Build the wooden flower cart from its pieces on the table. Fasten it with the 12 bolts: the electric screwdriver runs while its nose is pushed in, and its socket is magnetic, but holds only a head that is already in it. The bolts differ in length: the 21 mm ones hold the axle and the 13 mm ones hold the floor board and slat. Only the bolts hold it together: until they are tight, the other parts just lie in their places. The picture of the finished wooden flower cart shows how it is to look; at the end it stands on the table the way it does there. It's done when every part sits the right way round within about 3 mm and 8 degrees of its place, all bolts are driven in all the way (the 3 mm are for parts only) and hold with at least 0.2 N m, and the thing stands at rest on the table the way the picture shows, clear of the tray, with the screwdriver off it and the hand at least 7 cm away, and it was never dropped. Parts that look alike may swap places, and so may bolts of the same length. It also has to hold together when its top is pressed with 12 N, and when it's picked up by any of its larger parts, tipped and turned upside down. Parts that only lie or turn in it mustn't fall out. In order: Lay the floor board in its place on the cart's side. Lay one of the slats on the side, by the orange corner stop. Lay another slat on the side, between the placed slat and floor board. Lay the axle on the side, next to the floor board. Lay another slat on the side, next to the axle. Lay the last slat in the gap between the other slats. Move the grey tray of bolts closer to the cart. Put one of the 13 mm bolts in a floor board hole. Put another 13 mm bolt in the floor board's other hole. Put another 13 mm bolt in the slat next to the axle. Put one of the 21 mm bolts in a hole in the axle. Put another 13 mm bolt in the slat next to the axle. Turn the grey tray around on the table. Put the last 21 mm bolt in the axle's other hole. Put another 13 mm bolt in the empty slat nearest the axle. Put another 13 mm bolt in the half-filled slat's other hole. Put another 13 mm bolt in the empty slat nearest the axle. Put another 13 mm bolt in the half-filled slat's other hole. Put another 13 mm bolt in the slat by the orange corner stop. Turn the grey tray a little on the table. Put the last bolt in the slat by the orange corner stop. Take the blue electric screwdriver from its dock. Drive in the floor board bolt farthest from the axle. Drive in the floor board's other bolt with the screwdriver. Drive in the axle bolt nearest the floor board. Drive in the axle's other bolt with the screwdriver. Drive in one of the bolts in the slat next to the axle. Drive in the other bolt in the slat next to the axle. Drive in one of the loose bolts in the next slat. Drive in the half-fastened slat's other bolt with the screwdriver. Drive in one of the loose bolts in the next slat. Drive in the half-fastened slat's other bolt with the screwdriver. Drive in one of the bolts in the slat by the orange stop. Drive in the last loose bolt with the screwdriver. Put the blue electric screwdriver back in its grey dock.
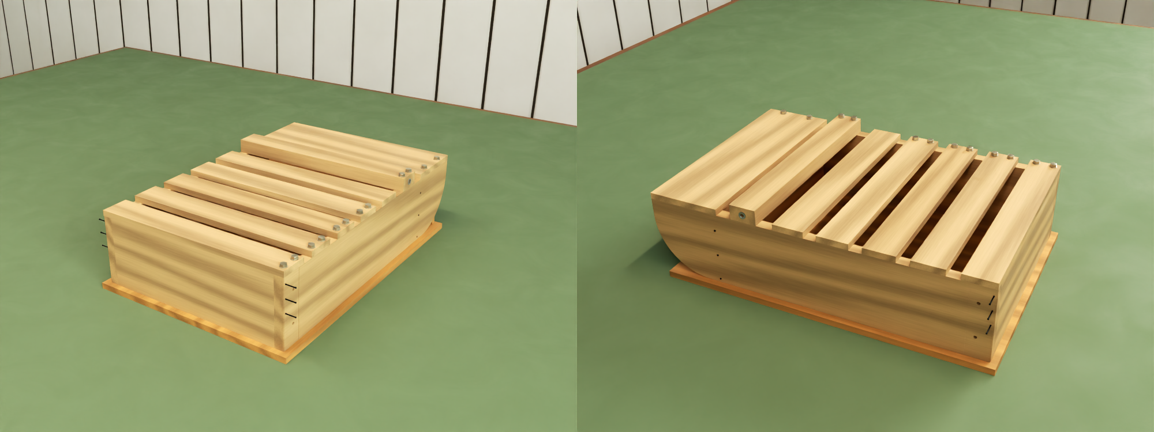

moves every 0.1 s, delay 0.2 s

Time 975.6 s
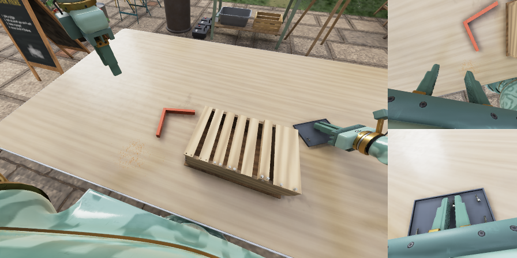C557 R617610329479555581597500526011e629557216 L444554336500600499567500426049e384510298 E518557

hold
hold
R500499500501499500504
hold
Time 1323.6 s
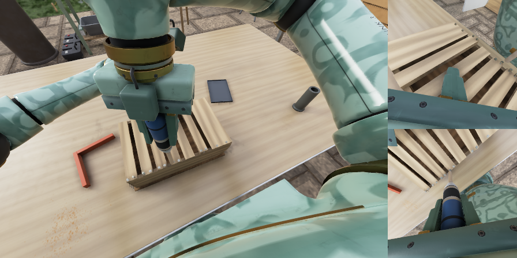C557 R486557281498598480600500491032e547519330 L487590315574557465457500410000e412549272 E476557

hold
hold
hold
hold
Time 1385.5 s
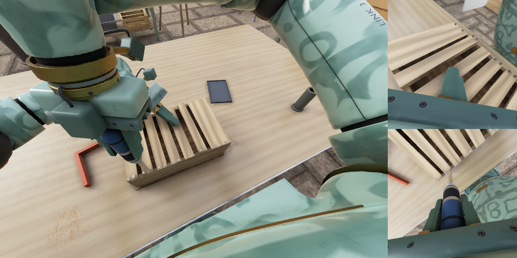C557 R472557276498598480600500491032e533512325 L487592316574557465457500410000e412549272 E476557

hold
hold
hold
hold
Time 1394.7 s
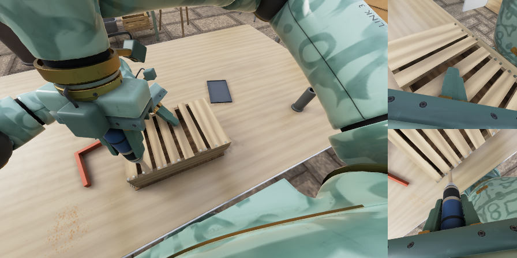C557 R472558277498598480600500491032e534513326 L487592316574557465457500410000e412549272 E476557

R500502500
R500502500
hold
hold
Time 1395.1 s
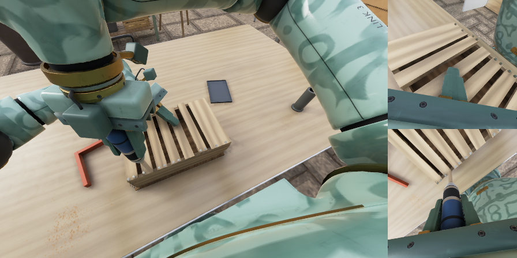C557 R472559277498598480600500491032e534514326 L487592316574557465457500410000e412549272 E476557

R499502500
hold
hold
hold
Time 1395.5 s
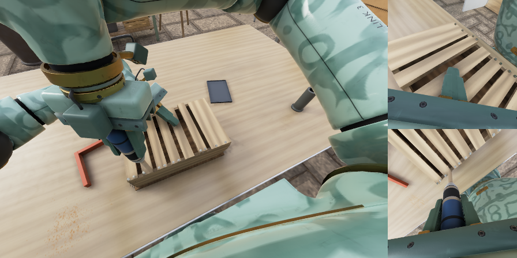C557 R472560277499598480600500491032e534514326 L487592316574557465457500410000e412549272 E476557

hold
hold
hold
hold
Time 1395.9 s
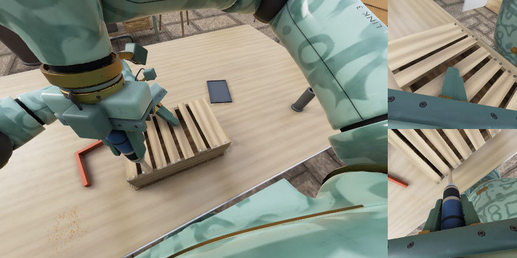C557 R472560277499598480600500491032e534514326 L487592316574557465457500410000e412549272 E476557

hold
hold
hold
hold
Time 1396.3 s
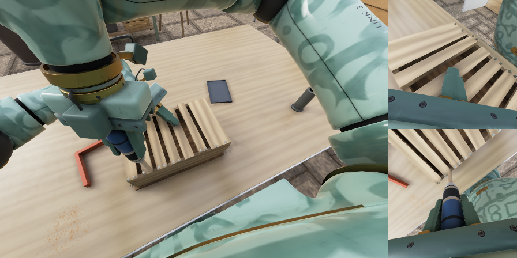C557 R472560277499598480600500491032e534514326 L487592316574557465457500410000e412549272 E476557

hold
hold
hold
hold
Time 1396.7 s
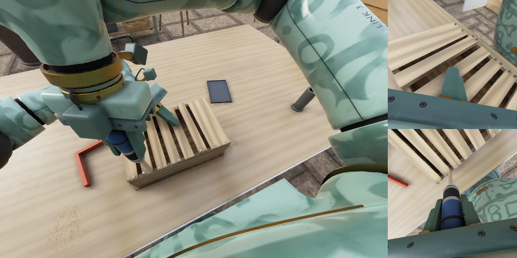C557 R472560277499598480600500491032e534514326 L487592316574557465457500410000e412549272 E476557

hold
hold
hold
hold
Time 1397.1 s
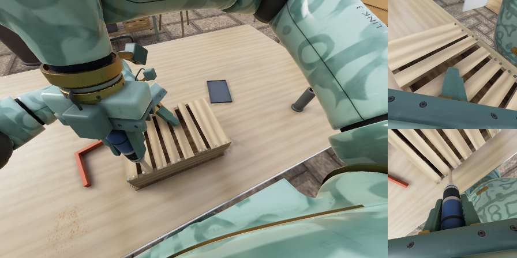C557 R472560277499598480600500491032e534514326 L487592316574557465457500410000e412549272 E476557

hold
hold
hold
hold
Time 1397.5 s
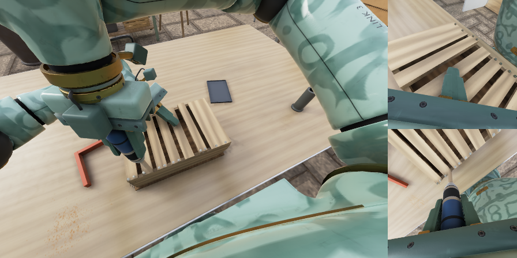C557 R472560277499598480600500491032e534514326 L487592316574557465457500410000e412549272 E476557

hold
hold
R499500500
R499499500
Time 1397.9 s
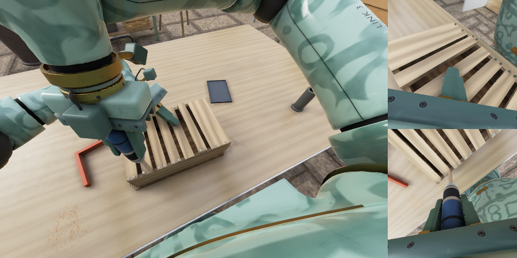C557 R472560277499598480600500491032e534514326 L487592316574557465457500410000e412549272 E476557

R499498500
R499495499
R500493499
R500494499
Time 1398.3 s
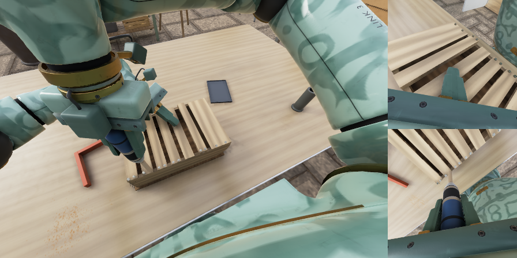C557 R472559277498598480600500491032e534513326 L487592316574557464457500410000e412549272 E476557

R500496499
R499498498
R499499497
R499500497
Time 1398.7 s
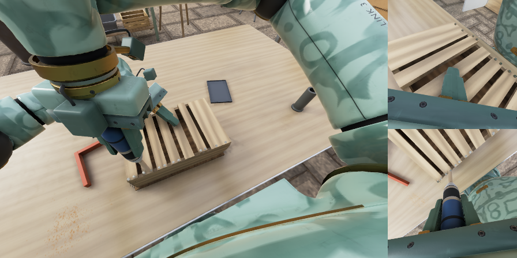C557 R472557276498598480600500491032e533512325 L487592316574557465457500410000e412549272 E476557

R499500498
hold
hold
hold
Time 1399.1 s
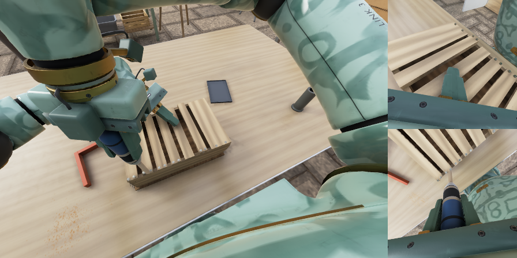C557 R471558275498598480600500491032e532512325 L487592316574557465457500410000e412549272 E476557

hold
hold
hold
hold
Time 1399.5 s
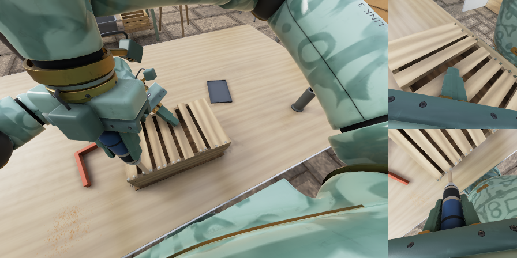C557 R471558275498598480600500491032e532512325 L487592316574557465457500410000e412549272 E476557

hold
hold
hold
hold
hold
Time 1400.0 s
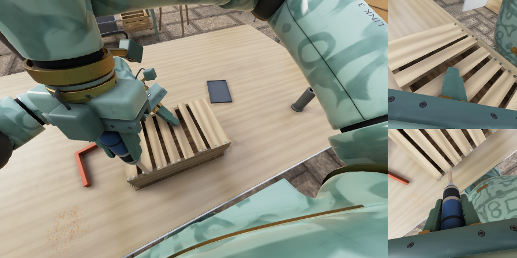C557 R471558275498598480600500491032e532512325 L487592316574557465457500410000e412549272 E476557

hold
hold
hold
hold
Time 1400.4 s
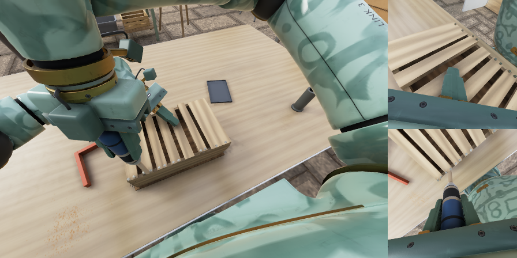C557 R471558275498598480600500491032e532512325 L487592316574557465457500410000e412549272 E476557

hold
hold
hold
hold
hold
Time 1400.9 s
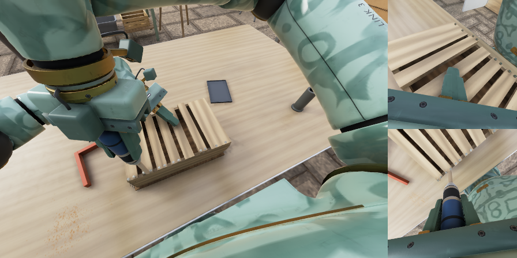C557 R471558275498598480600500491032e532512325 L487592316574557465457500410000e412549272 E476557

hold
hold
hold
hold
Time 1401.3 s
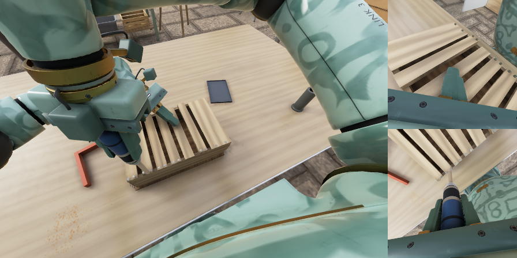C557 R471558275498598480600500491032e532512325 L487592316574557465457500410000e412549272 E476557

hold
hold
hold
hold
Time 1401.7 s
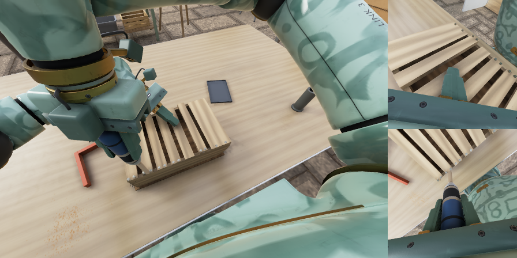C557 R471558275498598480600500491032e532512325 L487592316574557465457500410000e412549272 E476557

hold
hold
hold
hold
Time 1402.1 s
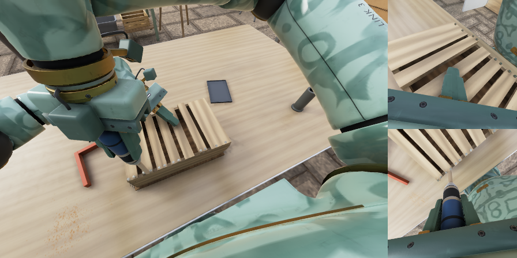C557 R471558275498598480600500491032e532512325 L487592316574557465457500410000e412549272 E476557

hold
hold
hold
hold
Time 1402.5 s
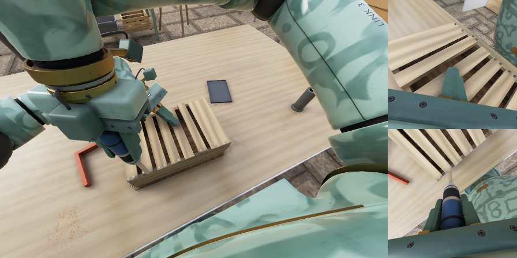C557 R471558275498598480600500491032e532512325 L487592316574557465457500410000e412549272 E476557

hold
hold
hold
hold
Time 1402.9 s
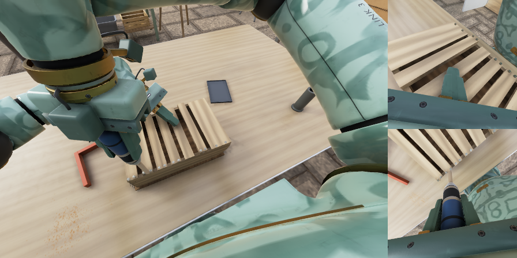C557 R471558275498598480600500491032e532512325 L487592316574557465457500410000e412549272 E476557

hold
hold
hold
hold
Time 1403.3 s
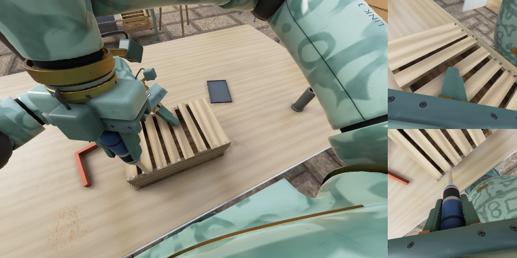C557 R471558275498598480600500491032e532512325 L487592316574557465457500410000e412549272 E476557

hold
hold
hold
hold
hold
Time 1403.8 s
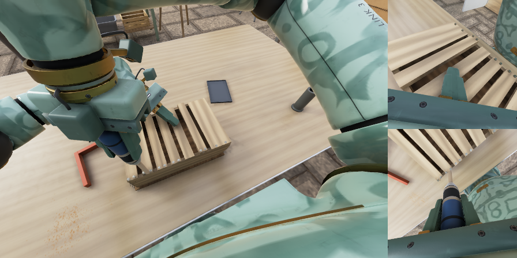C557 R471558275498598480600500491032e532512325 L487592316574557465457500410000e412549272 E476557

hold
hold
hold
hold
hold
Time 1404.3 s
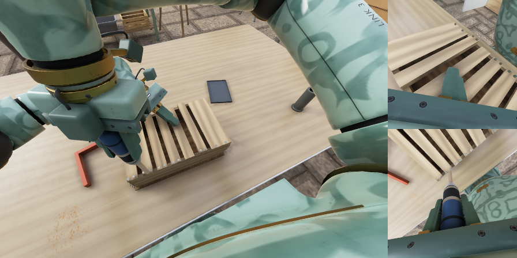C557 R471558275498598480600500491032e532512325 L487592316574557465457500410000e412549272 E476557

hold
hold
hold
hold
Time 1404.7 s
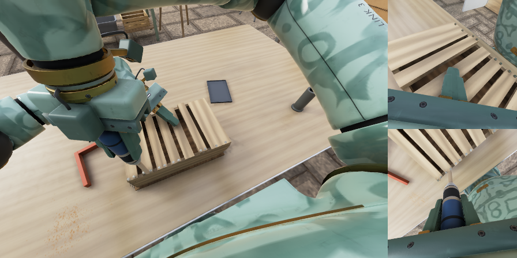C557 R471558275498598480600500491032e532512325 L487592316574557465457500410000e412549272 E476557

hold
hold
hold
hold
hold
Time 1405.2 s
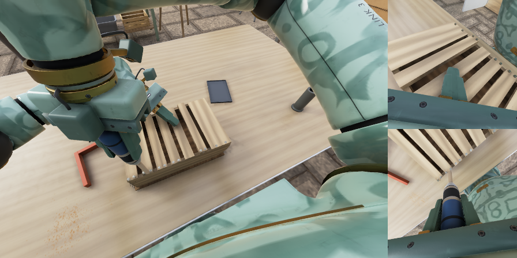C557 R471558275498598480600500491032e532512325 L487592316574557465457500410000e412549272 E476557

hold
hold
hold
hold
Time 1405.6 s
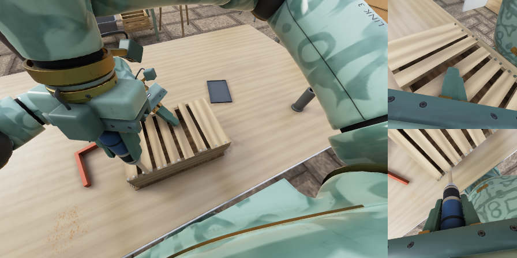C557 R471558275498598480600500491032e532512325 L487592316574557465457500410000e412549272 E476557

hold
hold
hold
hold
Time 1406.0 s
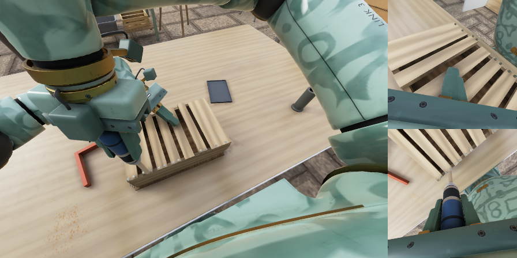C557 R471558275498598480600500491032e532512325 L487592316574557465457500410000e412549272 E476557

hold
hold
hold
hold
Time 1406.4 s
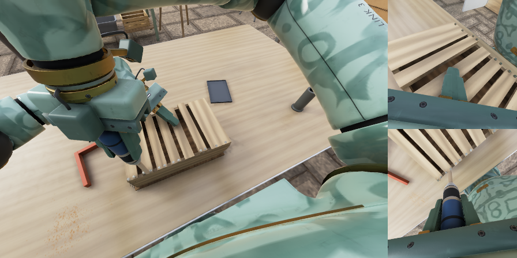C557 R471558275498598480600500491032e532512325 L487592316574557465457500410000e412549272 E476557

hold
hold
hold
hold
hold
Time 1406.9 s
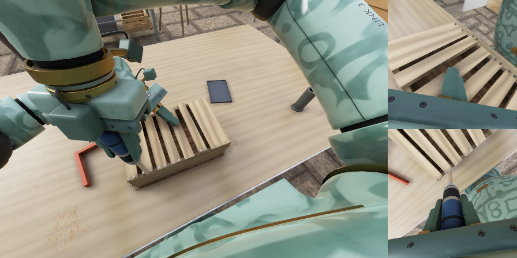C557 R471558275498598480600500491032e532512325 L487592316574557465457500410000e412549272 E476557

hold
hold
hold
hold
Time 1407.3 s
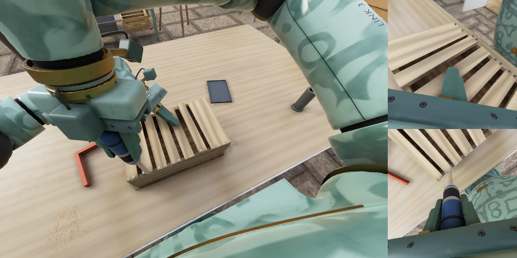C557 R471558275498598480600500491032e532512325 L487592316574557465457500410000e412549272 E476557

hold
hold
hold
hold
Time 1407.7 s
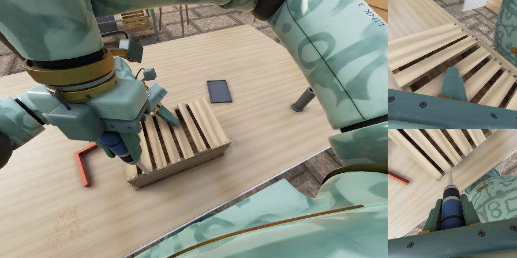C557 R471558275498598480600500491032e532512325 L487592316574557465457500410000e412549272 E476557

hold
hold
hold
hold
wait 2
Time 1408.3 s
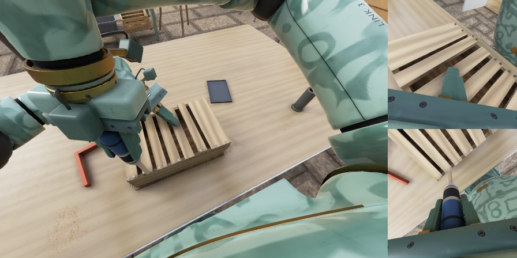C557 R471558275498598480600500491032e532512325 L487592316574557465457500410000e412549272 E476557

hold
hold
R501499501
R502500502
R502501503
